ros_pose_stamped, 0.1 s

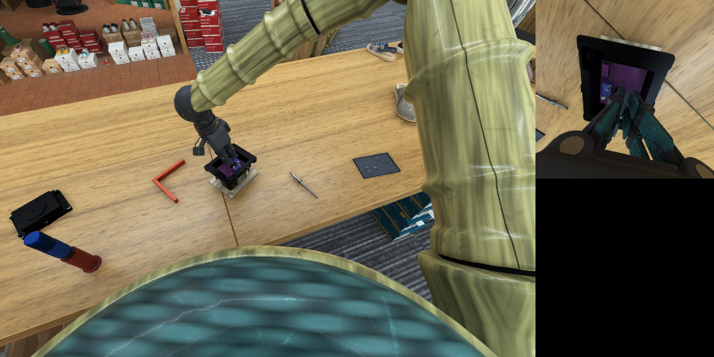R 612 162 97, 13 -22 -97, 67 74 -8, 6. Base. Camera 123 4 653, 59 3 -81, 6 -100 0
pose: {position: {x: 0.6121, y: 0.1620, z: 0.0968}, orientation: {x: 0.351, y: 0.927, z: -0.083, w: 0.101}}
gripper: {position: 0.0063}
base: {forward: 0.0000, left: 0.0000, turn_left: 0.000}

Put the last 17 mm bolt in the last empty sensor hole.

pose: {position: {x: 0.6123, y: 0.1609, z: 0.0936}, orientation: {x: 0.351, y: 0.927, z: -0.083, w: 0.101}}
